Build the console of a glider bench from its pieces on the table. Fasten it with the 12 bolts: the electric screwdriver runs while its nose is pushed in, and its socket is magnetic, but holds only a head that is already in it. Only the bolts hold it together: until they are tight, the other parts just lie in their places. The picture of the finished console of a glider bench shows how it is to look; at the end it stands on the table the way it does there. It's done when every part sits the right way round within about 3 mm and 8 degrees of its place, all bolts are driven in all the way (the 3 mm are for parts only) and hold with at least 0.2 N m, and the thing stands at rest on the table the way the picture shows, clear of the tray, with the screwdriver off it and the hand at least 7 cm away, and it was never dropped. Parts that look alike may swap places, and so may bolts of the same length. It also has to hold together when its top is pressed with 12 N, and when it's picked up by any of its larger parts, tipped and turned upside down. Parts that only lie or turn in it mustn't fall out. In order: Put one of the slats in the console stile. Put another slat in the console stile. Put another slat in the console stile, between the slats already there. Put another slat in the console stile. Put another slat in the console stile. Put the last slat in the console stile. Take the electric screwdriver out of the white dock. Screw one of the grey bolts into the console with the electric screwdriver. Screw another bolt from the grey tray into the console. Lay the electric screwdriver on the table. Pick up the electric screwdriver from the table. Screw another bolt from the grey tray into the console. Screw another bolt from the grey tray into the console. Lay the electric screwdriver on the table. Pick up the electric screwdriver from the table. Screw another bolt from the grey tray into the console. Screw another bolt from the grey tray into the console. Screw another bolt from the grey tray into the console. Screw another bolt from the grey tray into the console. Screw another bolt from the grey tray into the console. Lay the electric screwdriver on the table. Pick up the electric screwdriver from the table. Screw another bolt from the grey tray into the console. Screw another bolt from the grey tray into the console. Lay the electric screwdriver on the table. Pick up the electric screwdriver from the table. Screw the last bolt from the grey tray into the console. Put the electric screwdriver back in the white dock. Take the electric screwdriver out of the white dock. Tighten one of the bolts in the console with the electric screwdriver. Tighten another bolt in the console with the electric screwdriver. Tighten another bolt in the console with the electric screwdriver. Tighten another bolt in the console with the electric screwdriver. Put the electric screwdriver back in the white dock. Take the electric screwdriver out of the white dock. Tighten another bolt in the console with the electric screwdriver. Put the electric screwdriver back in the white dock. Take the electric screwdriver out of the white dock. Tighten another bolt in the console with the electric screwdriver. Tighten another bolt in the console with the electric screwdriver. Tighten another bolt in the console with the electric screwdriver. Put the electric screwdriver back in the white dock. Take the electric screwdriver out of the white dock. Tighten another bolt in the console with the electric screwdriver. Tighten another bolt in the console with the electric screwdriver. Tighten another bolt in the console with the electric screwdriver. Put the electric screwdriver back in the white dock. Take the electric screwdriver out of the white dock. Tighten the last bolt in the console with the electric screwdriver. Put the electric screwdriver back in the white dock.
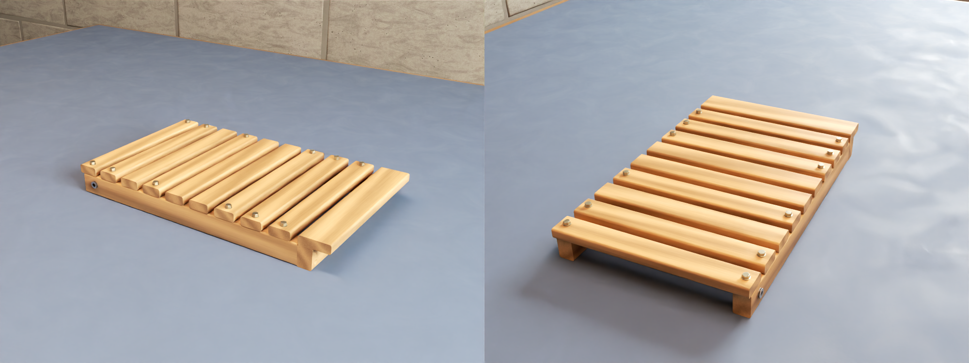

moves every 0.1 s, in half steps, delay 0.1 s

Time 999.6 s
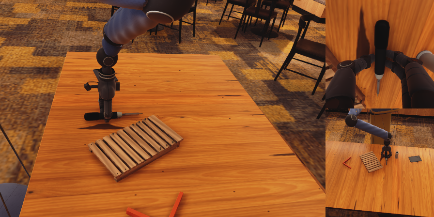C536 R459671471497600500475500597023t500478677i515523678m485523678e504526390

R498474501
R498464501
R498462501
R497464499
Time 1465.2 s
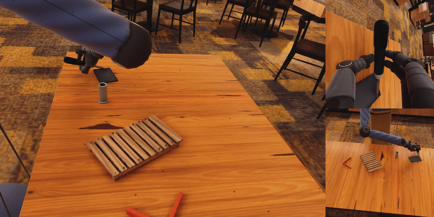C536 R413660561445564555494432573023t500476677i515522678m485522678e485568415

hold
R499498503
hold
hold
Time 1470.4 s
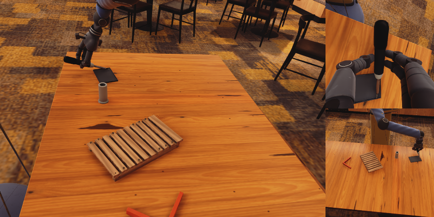C536 R412660562457590505464478591023t500476677i515522678m485522678e476540461

hold
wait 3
R500498500
R501498502
R501500502
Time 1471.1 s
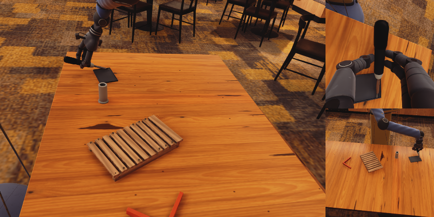C536 R413660562457590505464478591023t500476677i515522678m485522678e476540461

R501500502
R501500502
R501498502
hold
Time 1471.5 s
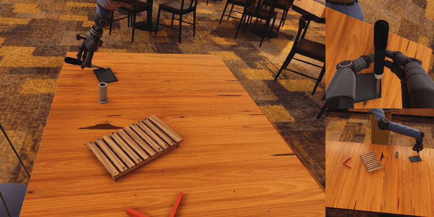C536 R413660563457590505464478591023t500476677i515522678m485522678e476541461

hold
hold
Rt500523490
hold
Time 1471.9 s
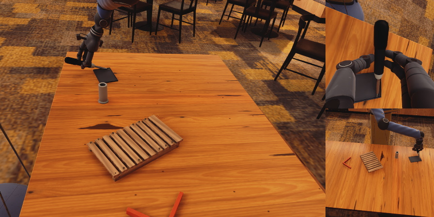C536 R413660563457590505464478591023t500476677i515522678m485522678e476541461

hold
hold
R500496500
R501496502
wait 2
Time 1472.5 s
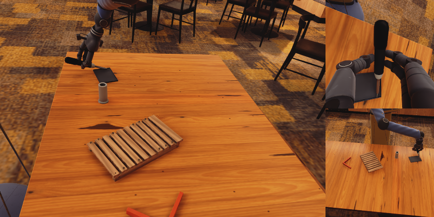C536 R414660563457590505464478591023t500476677i515522678m485522678e476541461

hold
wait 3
R495496498
R489494494
R476492490495498498500
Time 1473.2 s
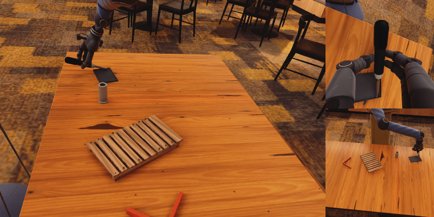C536 R413660563457590505465478591023t500476677i515522678m485522678e476541461

R469490487490496496500
R470488491488494492500
R479488496488494492500
R489490500492496497500
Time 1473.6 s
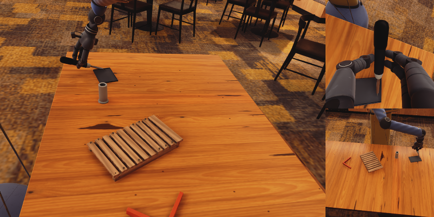C536 R408659560461592496461487591023t500476677i515522678m485522678e472538468

hold
hold
R499496498
R497496499499500498500
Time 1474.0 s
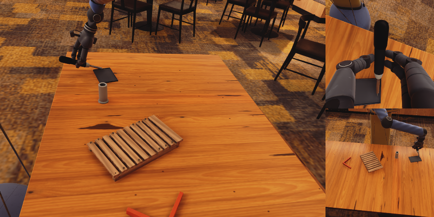C536 R407658560461592495460488591023t500476677i515522678m485522678e471538469

hold
hold
hold
hold
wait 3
